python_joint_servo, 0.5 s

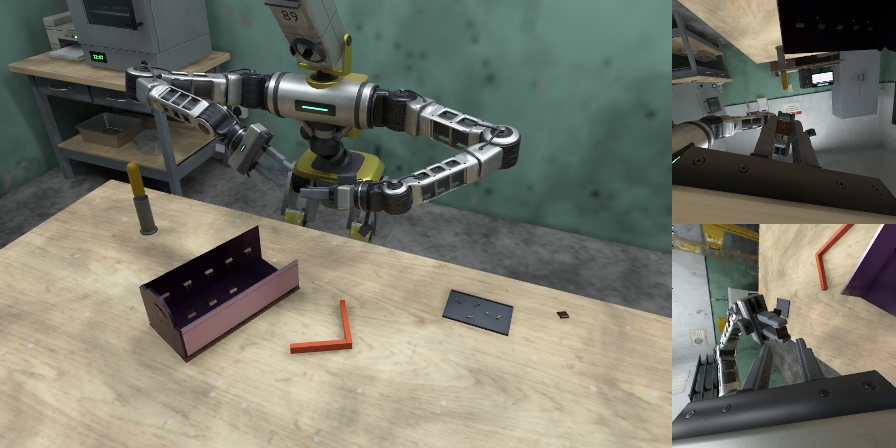R joints 107 46 -100 120 -57 27 45, 383 28 264, 9 87 -48, 30 -48 -82, 34. L joints 91 67 -102 113 -6 44 63, 393 93 234, -1 -99 -15, 93 -7 36, 21. Torso joints 326. Base. Camera 1281 473 824, -77 -27 -58, -33 94 1
right.servo_j([1.864, 0.802, -1.745, 2.101, -0.990, 0.471, 0.781])
right.gripper.move(0.034)
left.servo_j([1.595, 1.171, -1.786, 1.967, -0.099, 0.771, 1.091])
left.gripper.move(0.021)
torso.move(0.326)
base.move(0.000, 0.000, 0.000)

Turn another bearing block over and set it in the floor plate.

right.servo_j([1.852, 0.803, -1.741, 2.102, -1.002, 0.470, 0.785])
left.servo_j([1.591, 1.130, -1.785, 1.999, -0.049, 0.705, 1.063])
left.gripper.move(0.000)
torso.move(0.330)
